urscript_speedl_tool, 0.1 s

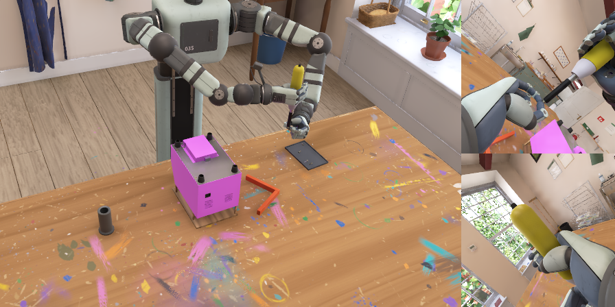R 289 835 1387, 74 -3 67, 67 0 -74, 0, tips 12 46 97, 18 39 104, 4 34 101, -10 35 100. L 252 984 1354, -79 -22 -57, -58 0 81, 0, tips 15 -34 90, 17 -44 92, 6 -37 53, -8 -36 47. Base. Camera 1218, 4 63 78, 100 -7 0

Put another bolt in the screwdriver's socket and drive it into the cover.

speedl(in_tool([0.021, 0.001, 0.000, 0.00, 0.00, 0.00]), a=5) # right
rq_move(254) # right
set_thumb([0.000, 0.000, 0.000]) # right
set_index([0.000, 0.000, 0.000]) # right
set_middle([0.000, 0.000, 0.000]) # right
set_ring([0.000, 0.000, 0.000]) # right
speedl(in_tool([0.000, 0.000, 0.000, 0.00, 0.00, 0.00]), a=5) # left
rq_move(255) # left
set_thumb([0.000, 0.000, 0.000]) # left
set_index([0.000, 0.000, 0.000]) # left
set_middle([0.000, 0.000, 0.000]) # left
set_ring([0.000, 0.000, 0.000]) # left
set_base([0.000, 0.000, 0.00])
